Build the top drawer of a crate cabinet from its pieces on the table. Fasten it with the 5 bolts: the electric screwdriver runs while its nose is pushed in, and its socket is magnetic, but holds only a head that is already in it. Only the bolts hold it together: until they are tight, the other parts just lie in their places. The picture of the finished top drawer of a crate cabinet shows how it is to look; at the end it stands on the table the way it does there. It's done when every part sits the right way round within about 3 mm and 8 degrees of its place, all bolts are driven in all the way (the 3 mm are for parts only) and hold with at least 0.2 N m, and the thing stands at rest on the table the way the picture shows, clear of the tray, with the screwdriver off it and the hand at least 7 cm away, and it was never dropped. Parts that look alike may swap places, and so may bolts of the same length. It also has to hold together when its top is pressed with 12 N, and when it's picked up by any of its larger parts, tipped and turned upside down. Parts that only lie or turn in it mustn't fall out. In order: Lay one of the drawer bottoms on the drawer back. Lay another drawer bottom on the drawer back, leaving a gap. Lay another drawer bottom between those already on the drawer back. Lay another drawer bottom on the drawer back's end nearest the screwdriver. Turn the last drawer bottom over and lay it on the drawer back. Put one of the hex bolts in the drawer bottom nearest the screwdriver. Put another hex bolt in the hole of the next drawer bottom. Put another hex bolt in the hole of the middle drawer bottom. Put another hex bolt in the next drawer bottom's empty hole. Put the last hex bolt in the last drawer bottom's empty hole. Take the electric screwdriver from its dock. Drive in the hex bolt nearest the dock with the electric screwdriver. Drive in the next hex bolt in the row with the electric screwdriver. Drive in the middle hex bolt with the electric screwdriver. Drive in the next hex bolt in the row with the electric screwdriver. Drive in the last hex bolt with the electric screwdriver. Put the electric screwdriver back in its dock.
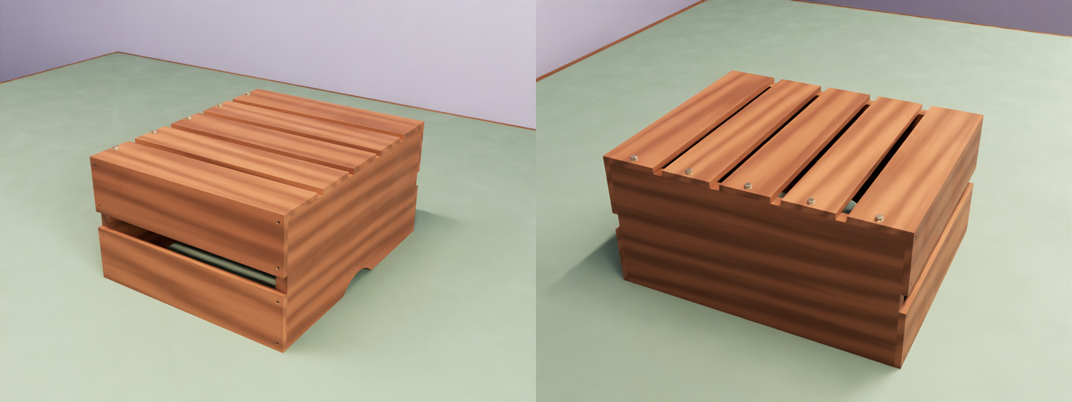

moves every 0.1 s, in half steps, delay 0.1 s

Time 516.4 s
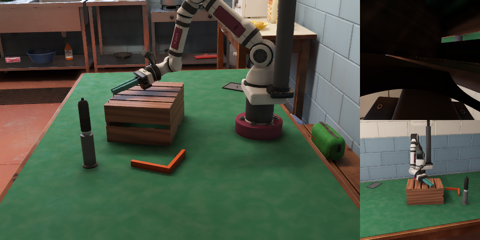C523 R436621590415526455547501412006

R500508500
hold
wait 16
R500500500500500500514
R500500500500500500509
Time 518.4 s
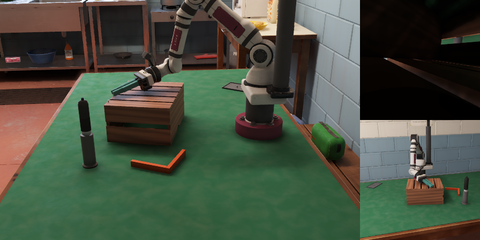C523 R436622590415526455547501412006

hold
hold
hold
hold
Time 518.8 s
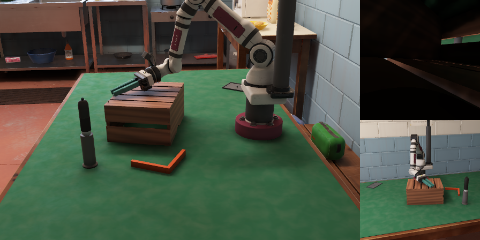C523 R436622590415526455547501412015

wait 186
R500496500
R500484500
R506474510501500498500
R524472532504502493500
R543474558506504488500
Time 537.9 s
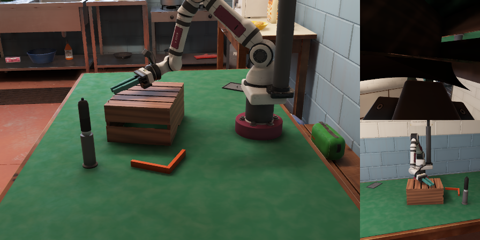C523 R437618592415527455547501412015

R556484575509504482500
R564494586510504480500
R568496586508506479500
R569498584509506478500
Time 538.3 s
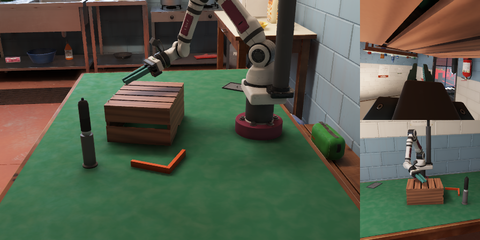C523 R449615608418540459544501410015

R570500583509506478500
R571504581511506479500
R575506578509506478500
R576508575509504478500
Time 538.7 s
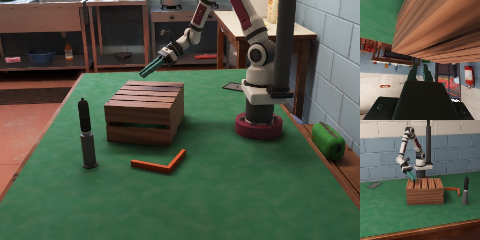C523 R464615624423554466541500409015

R576510575509504478500
R578514576509506478500
R579518574510506476500
R578518571510506476500
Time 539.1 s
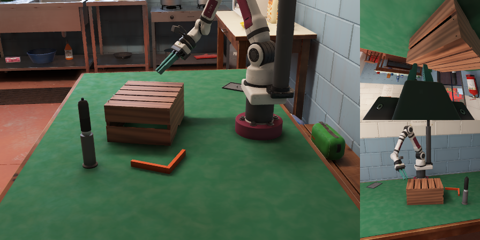C523 R480617640431566472537500407015

R578520571509506478500
R579520569507504477500
R580520568507504477500
R583522567508506475500
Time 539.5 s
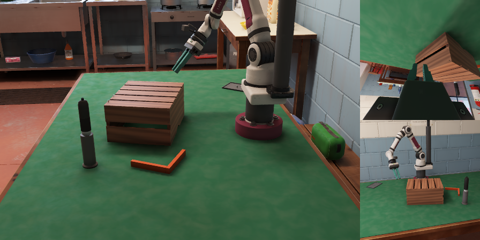C523 R496621654441578478534499406015

R586526568508506475500
R590526570507506477500
R590528566507506477500
R587528562508506475500
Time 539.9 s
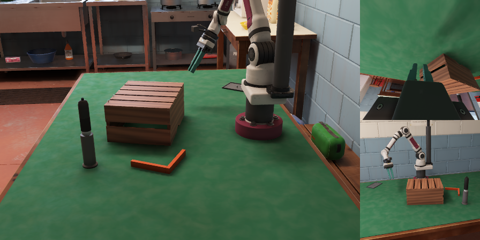C523 R514626668453587484530499405015

R586526564508504475500
R588524565507504477500
R590528561507506477500
R592530558508506475500
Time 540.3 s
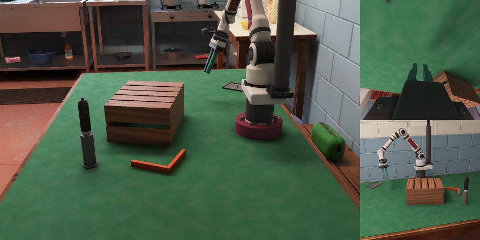C523 R531631681466593489527499404015

R591530555508506475500
R589532554506506476500
R590532552506506476500
R593532552506504476500
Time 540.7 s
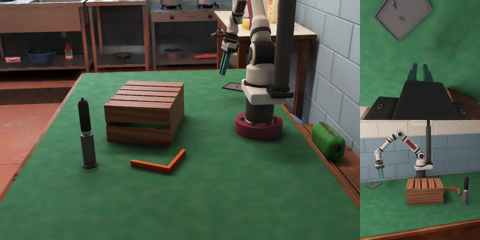C523 R550637692481598494523499403015

R594534550506504476500
R595536548506506476500
R594540545506506474500
R587542540506506476500
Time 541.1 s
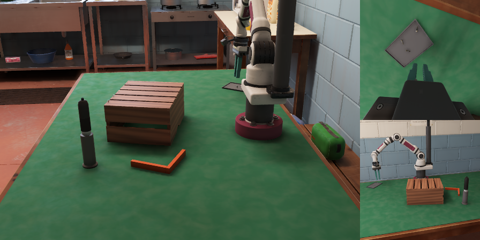C523 R569644702496600498519499402015

R576546532505504480500
R558544523504502484500
R532538512
R512528504
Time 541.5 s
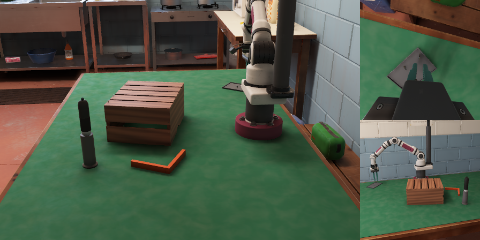C523 R583653708509600500516499401015

R502516501
hold
hold
hold
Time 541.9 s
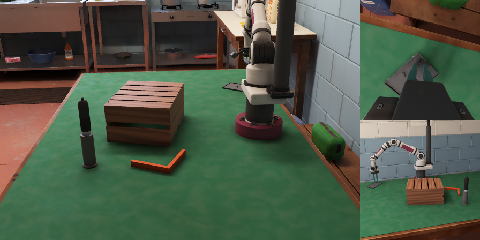C523 R583656709509600501517499401015

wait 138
R500500500500500500497
hold
hold
hold
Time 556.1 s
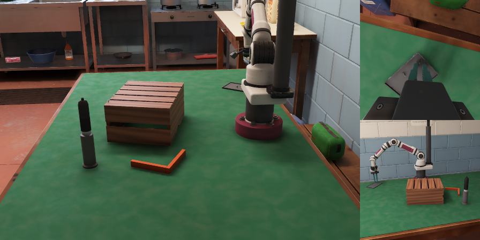C523 R583656709510600501517499401012

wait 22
R500502500
R499506502501500498500
R501510503499500497500
R502512501
R502512501
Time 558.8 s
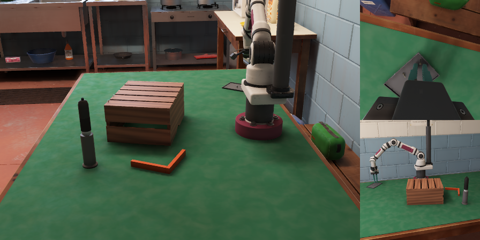C523 R583658709511599500517498401012

R500508500
R498506499
hold
hold
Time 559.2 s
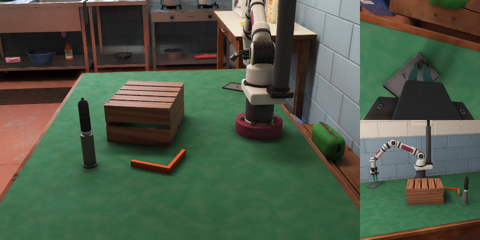C523 R583659709511599500517498401012

R500500500500500500488
hold
hold
hold
hold
